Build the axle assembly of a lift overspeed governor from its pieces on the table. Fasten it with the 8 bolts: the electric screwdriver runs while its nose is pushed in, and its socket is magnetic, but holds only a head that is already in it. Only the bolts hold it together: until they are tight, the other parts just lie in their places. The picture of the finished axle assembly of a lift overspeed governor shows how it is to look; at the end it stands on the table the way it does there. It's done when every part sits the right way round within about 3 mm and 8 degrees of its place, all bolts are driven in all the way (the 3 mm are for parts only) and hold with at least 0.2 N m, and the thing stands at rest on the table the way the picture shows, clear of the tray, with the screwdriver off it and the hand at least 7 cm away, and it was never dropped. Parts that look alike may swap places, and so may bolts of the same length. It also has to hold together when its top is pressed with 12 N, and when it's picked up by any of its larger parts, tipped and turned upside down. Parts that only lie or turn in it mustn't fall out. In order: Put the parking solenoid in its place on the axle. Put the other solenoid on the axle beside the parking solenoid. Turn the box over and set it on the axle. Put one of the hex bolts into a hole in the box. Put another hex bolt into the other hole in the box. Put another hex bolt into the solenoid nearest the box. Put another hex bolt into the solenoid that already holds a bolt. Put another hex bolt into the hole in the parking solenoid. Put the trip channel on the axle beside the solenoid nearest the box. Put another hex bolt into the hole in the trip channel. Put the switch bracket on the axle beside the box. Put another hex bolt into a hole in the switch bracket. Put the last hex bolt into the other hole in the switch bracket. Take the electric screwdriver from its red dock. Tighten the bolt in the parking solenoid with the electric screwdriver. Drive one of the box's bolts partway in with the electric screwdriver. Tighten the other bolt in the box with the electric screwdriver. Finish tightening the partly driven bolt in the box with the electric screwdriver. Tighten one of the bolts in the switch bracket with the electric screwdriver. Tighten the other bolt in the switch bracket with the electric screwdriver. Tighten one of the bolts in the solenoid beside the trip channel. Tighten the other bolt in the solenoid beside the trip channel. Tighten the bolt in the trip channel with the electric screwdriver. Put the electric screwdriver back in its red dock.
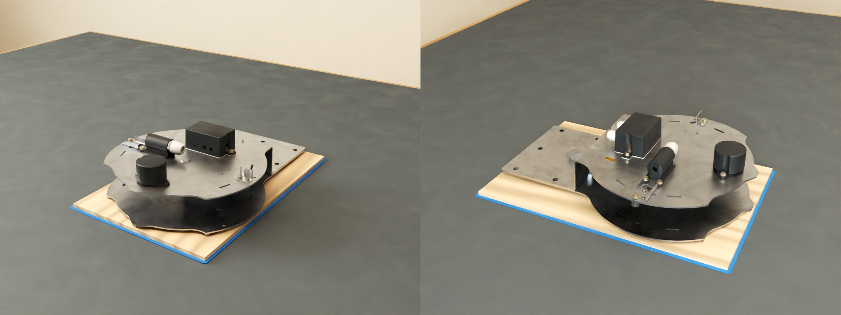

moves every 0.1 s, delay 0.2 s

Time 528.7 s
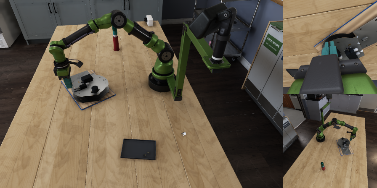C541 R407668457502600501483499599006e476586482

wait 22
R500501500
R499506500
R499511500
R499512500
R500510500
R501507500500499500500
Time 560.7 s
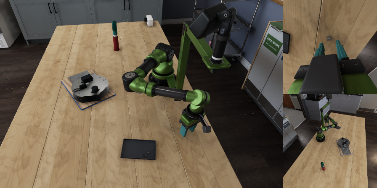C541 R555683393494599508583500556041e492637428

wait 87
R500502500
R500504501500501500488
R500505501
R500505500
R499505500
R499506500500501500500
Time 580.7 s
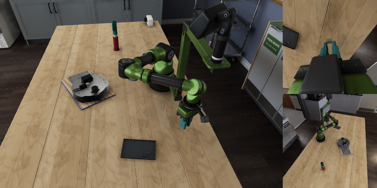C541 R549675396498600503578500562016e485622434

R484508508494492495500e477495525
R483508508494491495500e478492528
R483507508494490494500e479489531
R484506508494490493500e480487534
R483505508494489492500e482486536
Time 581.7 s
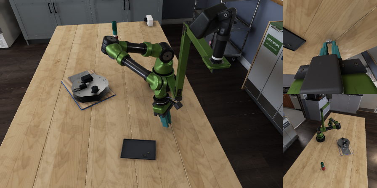C541 R530681404530594484548500588016e466609469

R484498500495491489500e501487521
R484498499496492490500e501490515
R484497499496493491500e501493511
R483497498496494491500e501494509
R482497497496495490500e501495505
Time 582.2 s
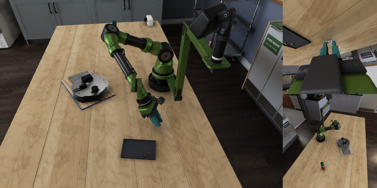C541 R521680403550585482533500594016e466603480

R480496497497496490500e501496503
R478496497497497490500e502497500
R476496496496498489500e502497498
R472495495496500489500e502497496
R468494494497502489500e502498494
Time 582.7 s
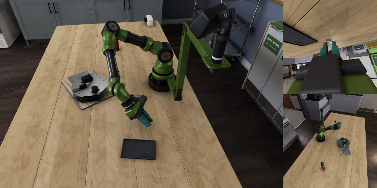C541 R510678402566573481528500596016e466600481

R463494494496504489500e502499492
R458493495495506488500e501501492
R454492497495508489500e499503494
R454491498496510490500e498505495
R455492500496510492500e498506497
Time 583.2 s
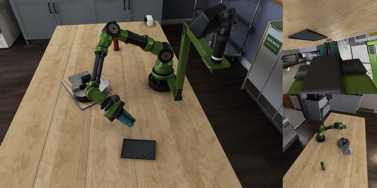C541 R488675399577555469537500593016e467601478

R458493502496510493500e497507498
R461493503496510494500e497507499
R465493504497509495500e497506500
R471494504498508496500
R476495504498507497500e498505501
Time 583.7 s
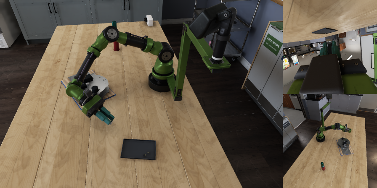C541 R466670400576542451554500584016e466604477

R482496504498505498500
R489497502499503499500
R494499501
hold
hold
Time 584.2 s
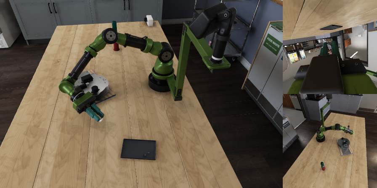C541 R457668401573538444561500579016e464606478

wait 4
R500504500
R500511500
R500519500499500499500
R499526499
R499526499500501500500
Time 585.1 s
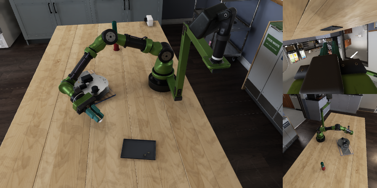C541 R457673401574538444561500580016e463609477

R500520500
R501512501
hold
R500501500
hold
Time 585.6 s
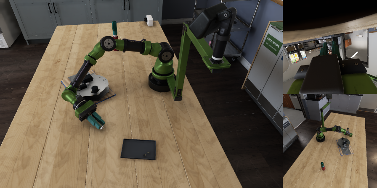C541 R457682401573537443561500579016e462615476

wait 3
R500500500
R500503500
R500505500
R500505500
R500504500
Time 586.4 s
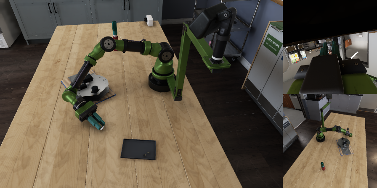C541 R457683401573537443561500579016e461616476

R500503500
R500503500
hold
R500500500
hold
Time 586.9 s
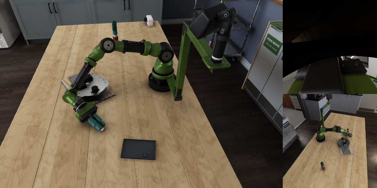C541 R457684401573537443561500579016e461617476

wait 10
R500500500500500500508
R500501500
hold
R499502501
R498502501
R498502502
R498502502500500501508
R497502502
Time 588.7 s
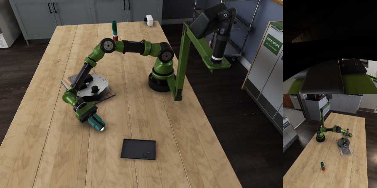C541 R457685401574537443561500579017e461617476

R498502502
R498502501
R498503501
R499502501
R499502501
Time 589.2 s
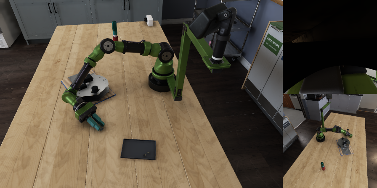C541 R456685402573537443561500579017e461618476

R498503501
R498503501
R499503501
hold
hold
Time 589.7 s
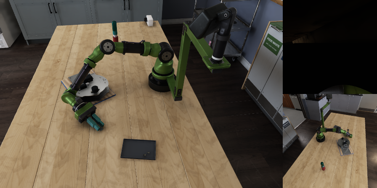C541 R455686402573537443561500579017e461619476

hold
hold
hold
hold
hold
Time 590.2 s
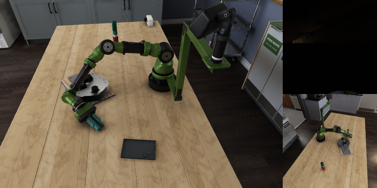C541 R455686403573537443561500579017e461619476

Re503496491
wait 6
R500500500
hold
hold
hold
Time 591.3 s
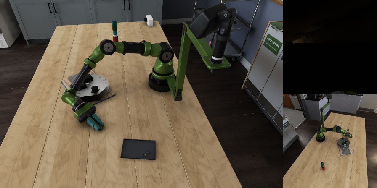C541 R455686403573538443561500579017e461618474

hold
R500500500500500500515
R500500500500500500509
hold
hold
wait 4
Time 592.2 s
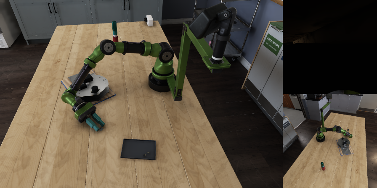C541 R455686403573538443561500579026e461618474

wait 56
R500498500
R500492500
R500487500501500501500
R500488500502500502500
R500493500504500504515
R500497499505500507500
R501499499507500509500
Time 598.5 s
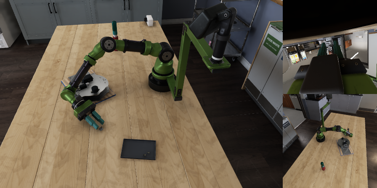C541 R455682403572542444561500579026e463612474

R501502499509500511500
R501502500510500513500
R501501500511500513500
R500501500511500514500
R499502500511500514500
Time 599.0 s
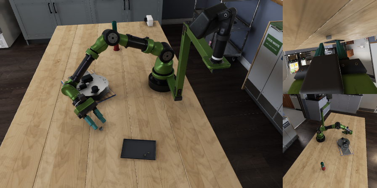C541 R455682402560565453561500579041e470600469

R499501501511500514500
R500501501511500514500
R500501500511500514500
R500500500511500514500
R500500500511500514500
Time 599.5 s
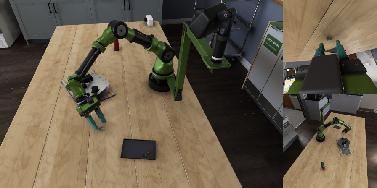C541 R455683402539587469561500579041e480589463

R499500500511500514500
R499500501511500513500
R499499501511500513500
R499499501510500513500
R499499501508500511500
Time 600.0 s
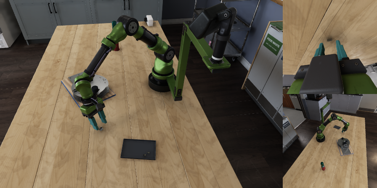C541 R455682403515598489561500579041e492583455

R498500501507500508500
R499502501505500506500
R500503500503500504500
R500502500
hold
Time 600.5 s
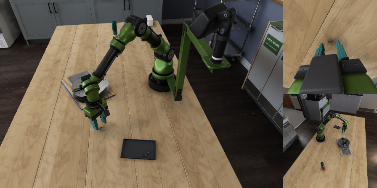C541 R454683403500600499561500579041e499582450

hold
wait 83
R500502500500499500500
R500504500501498500488
R500506500501497500500
R500506500
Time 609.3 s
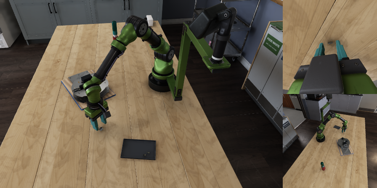C541 R454684403500600500561500579041e498582449

R500506500500498500500
R500505500
R500505500
R500506500
R501506500
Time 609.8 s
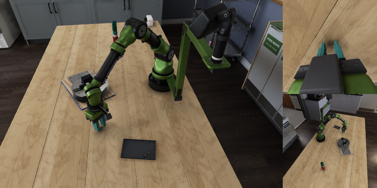C541 R454687403500600501558500582029e497584448

R500505500
R500504500
R500503500
R500503500
R500499500
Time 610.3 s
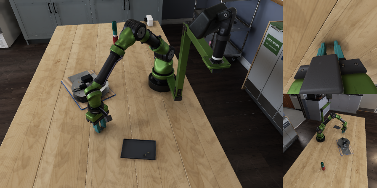C541 R454690403500600501558500582029e497585447

hold
R500500500
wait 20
R500499500
R500499500500500500471
hold
